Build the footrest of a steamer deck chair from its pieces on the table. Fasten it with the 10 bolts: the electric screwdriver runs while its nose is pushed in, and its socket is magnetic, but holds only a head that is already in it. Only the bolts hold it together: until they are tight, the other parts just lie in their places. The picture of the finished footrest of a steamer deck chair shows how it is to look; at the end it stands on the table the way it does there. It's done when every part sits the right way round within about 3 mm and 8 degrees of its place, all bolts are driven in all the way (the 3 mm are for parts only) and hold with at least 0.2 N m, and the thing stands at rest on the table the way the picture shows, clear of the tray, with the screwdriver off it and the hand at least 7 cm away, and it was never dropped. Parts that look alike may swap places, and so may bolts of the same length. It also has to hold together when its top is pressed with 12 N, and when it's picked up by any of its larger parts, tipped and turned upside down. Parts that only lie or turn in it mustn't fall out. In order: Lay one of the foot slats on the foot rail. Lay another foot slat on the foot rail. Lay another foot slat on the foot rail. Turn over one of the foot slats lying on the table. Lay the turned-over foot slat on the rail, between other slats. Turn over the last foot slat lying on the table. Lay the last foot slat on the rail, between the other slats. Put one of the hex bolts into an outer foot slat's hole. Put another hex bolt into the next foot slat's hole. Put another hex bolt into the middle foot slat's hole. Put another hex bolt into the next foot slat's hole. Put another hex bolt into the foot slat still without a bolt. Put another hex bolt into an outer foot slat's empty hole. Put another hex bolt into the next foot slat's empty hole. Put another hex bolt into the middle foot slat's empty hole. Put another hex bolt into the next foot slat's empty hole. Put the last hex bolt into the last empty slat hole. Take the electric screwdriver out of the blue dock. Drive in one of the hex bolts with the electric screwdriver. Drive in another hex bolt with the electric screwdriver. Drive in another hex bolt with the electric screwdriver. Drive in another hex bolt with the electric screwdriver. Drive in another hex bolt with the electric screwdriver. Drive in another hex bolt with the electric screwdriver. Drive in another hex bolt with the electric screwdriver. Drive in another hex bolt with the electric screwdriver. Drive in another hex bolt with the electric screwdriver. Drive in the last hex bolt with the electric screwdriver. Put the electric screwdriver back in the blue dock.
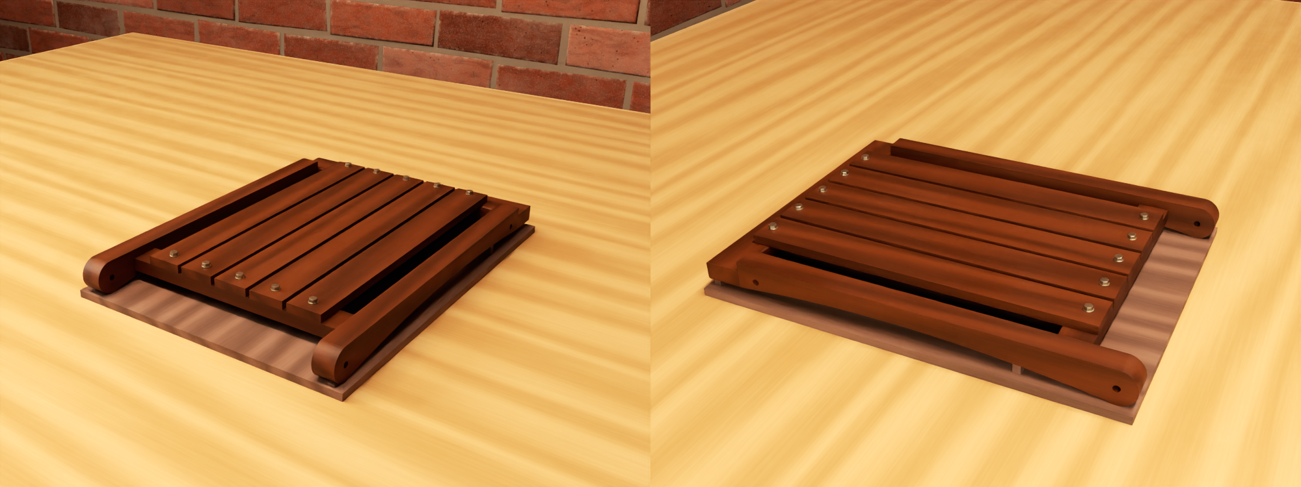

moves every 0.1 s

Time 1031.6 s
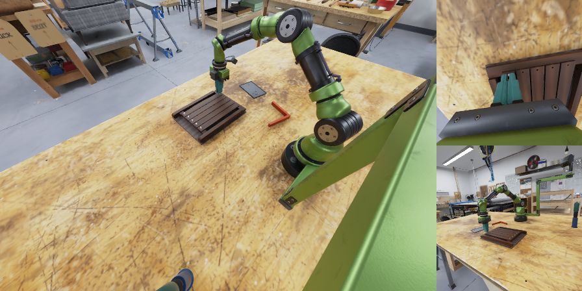C555 R505620428499600499569500427005e556533377

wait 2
R500500500
hold
R499501500
R500501501
R500502500
R500503499
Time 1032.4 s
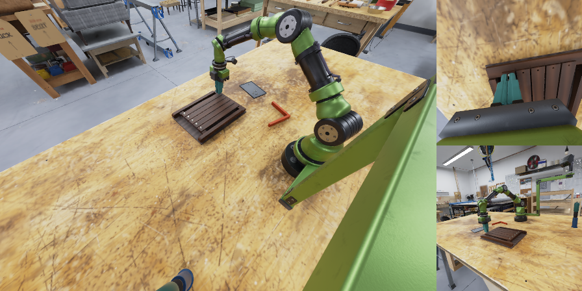C555 R505621428499600499569500427005e556534377

R500504499
R500504500
hold
hold
hold
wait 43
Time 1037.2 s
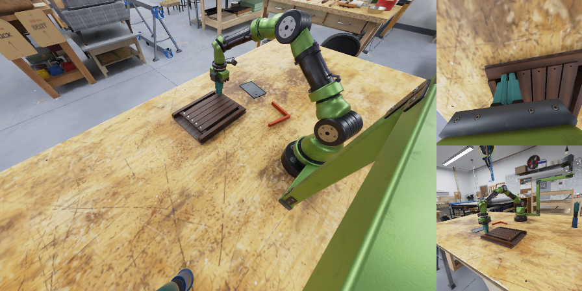C555 R505622428499600499569500427005e556534378

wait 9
R500500500500500500514
R500500500500500500508
hold
hold
hold
hold
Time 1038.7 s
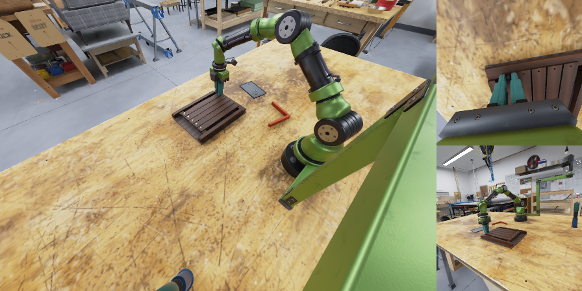C555 R505622428499600499569500427013e556534378

hold
R501495501500501500500
R503487502500503500500
R509485506500509500500
R516489512500518500500
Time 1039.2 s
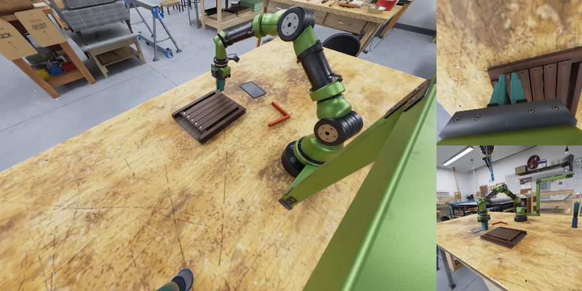C555 R507617429499600499561500421013e557532377

R521494515500525500500
R522497515500528500500
R521499514500529500500
R521500514500530500500
R519501513500530500500
